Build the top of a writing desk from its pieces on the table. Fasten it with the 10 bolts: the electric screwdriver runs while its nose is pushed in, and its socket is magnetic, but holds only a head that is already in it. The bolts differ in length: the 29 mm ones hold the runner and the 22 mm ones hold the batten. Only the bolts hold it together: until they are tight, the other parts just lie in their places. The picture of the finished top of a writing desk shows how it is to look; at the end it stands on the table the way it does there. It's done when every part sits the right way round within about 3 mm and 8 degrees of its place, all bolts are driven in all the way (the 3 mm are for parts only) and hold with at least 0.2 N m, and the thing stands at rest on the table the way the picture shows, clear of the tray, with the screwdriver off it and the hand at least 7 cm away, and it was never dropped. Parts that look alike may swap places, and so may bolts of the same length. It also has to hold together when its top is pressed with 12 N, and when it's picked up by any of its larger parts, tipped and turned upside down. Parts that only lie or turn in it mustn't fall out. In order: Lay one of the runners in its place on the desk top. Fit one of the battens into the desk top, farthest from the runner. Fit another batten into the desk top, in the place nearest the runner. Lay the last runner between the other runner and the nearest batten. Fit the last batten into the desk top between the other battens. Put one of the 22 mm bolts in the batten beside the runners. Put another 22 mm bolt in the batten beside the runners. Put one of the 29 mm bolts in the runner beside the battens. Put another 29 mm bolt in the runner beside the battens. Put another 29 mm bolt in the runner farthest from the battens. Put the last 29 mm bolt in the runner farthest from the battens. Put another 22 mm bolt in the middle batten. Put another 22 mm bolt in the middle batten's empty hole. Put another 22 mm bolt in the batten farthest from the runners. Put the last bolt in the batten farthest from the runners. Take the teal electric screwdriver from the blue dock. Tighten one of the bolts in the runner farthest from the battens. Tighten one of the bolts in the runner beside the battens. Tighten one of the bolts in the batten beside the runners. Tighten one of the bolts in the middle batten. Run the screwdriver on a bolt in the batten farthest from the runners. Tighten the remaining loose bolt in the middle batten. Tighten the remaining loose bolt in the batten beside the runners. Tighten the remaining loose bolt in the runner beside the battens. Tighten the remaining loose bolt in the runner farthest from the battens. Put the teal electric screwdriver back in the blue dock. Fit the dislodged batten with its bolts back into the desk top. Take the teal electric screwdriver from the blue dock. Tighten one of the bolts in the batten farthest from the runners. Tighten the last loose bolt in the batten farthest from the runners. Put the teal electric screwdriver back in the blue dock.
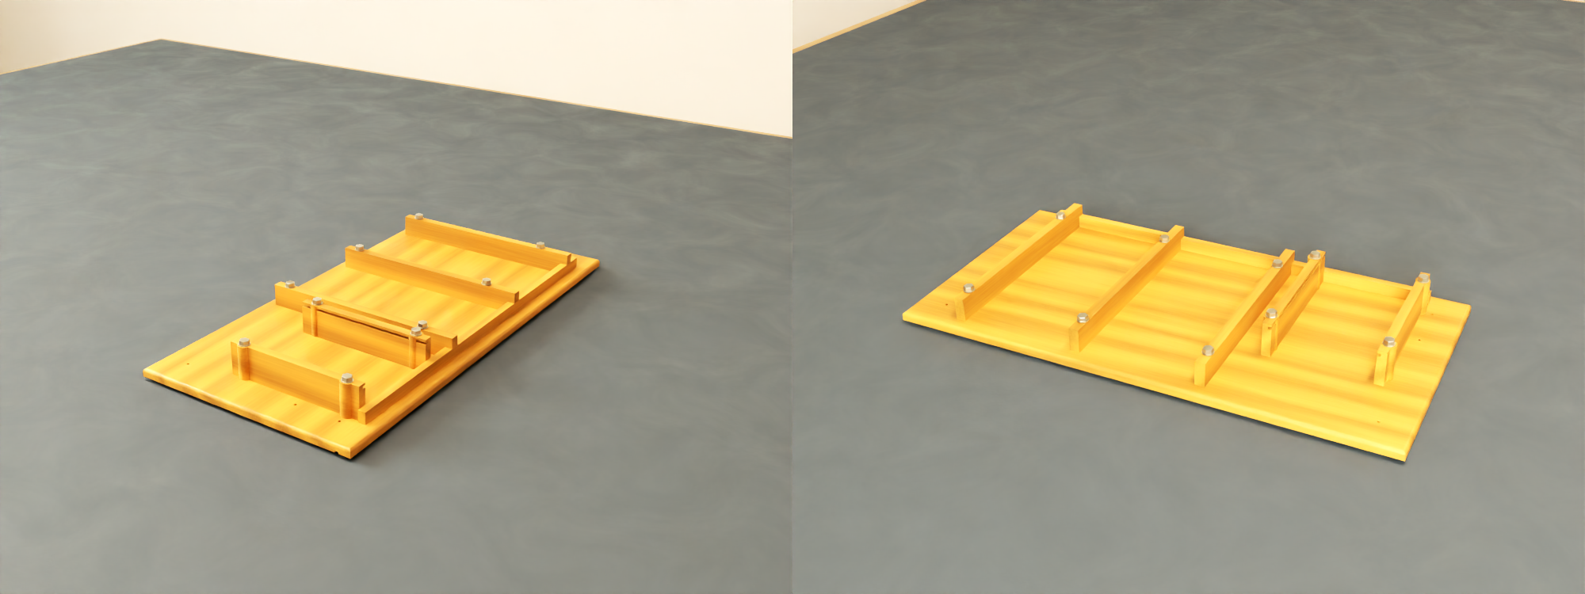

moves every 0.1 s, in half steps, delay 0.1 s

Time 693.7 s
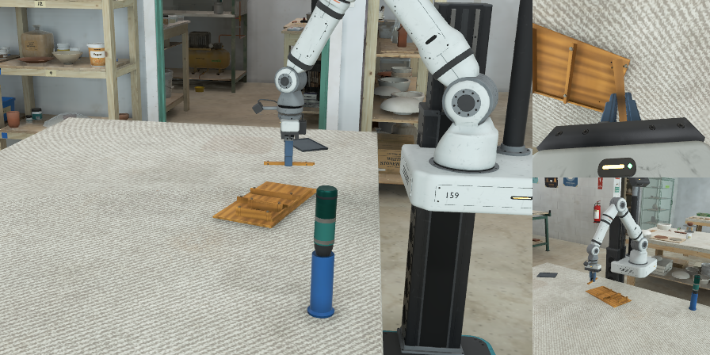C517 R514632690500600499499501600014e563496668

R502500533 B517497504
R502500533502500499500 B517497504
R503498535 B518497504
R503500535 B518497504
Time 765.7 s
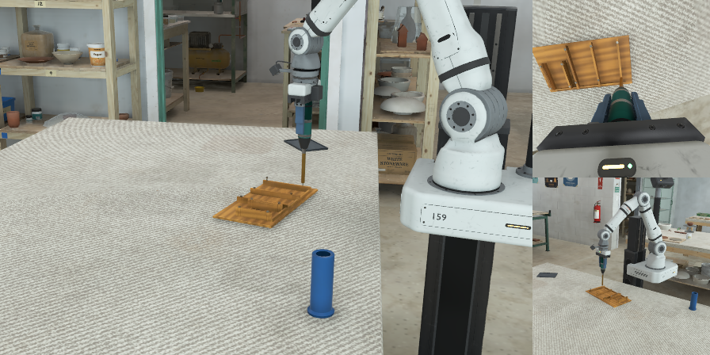C517 R523606675500600500543500590035e576484631

hold
hold
hold
hold
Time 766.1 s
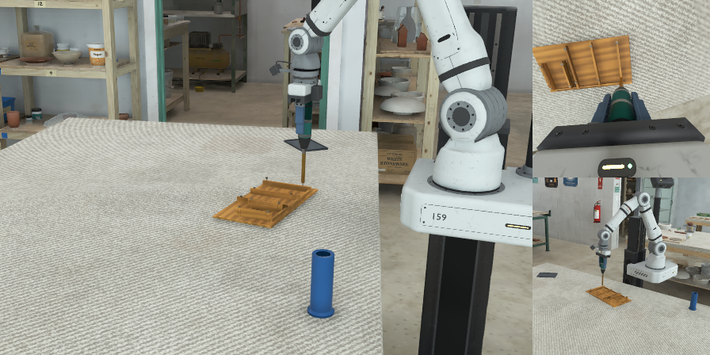C517 R523606675500600500543500590035e576484631

hold
hold
hold
hold
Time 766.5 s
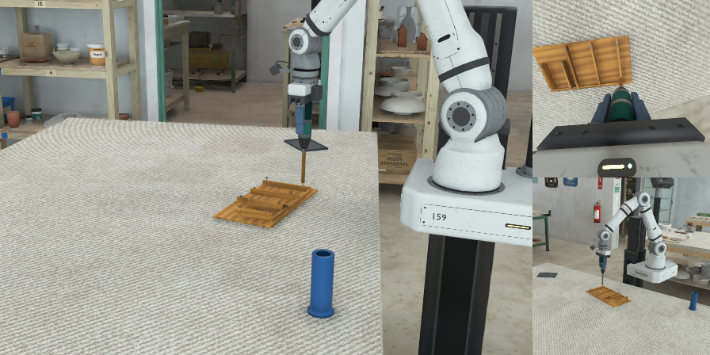C517 R523606675500600500543500590035e576484631

hold
hold
hold
hold
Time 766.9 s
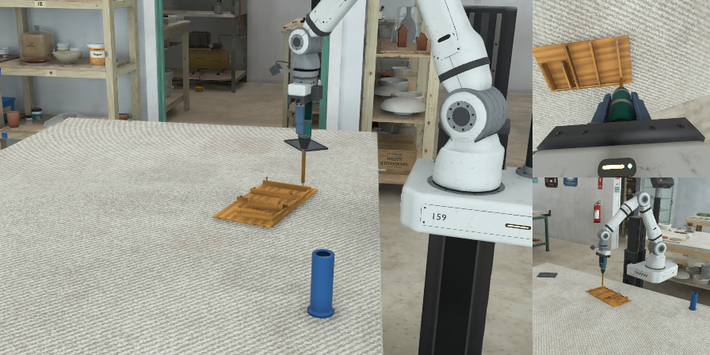C517 R523606675500600500543500590035e576484631

hold
hold
hold
hold
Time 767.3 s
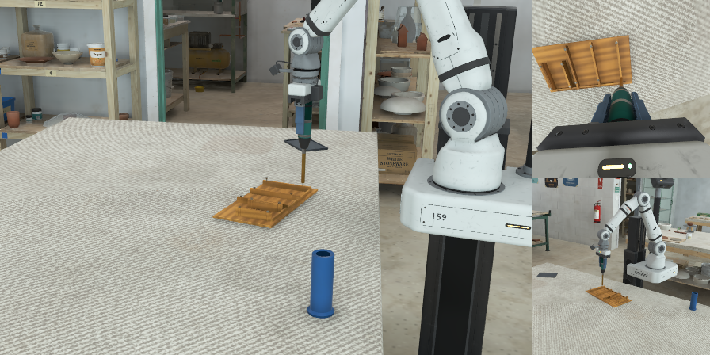C517 R523606675500600500543500590035e576484631

hold
hold
hold
hold
